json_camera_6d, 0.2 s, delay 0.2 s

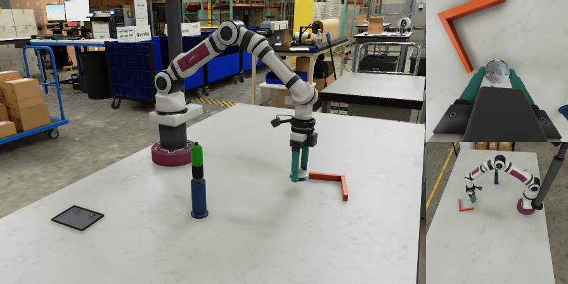R 260 96 1031, 2 94 35, -59 29 -75, 55. Camera 504, -3 -94 -35
{"arm": {"position": [0.260, 0.096, 1.031], "rotation": [0.807, 0.187, -0.560, -0.590, 0.294, -0.752], "gripper": 0.055}}

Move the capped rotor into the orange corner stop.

{"arm": {"position": [0.299, 0.091, 1.043], "rotation": [0.397, 0.306, -0.865, -0.917, 0.158, -0.365], "gripper": 0.045}}
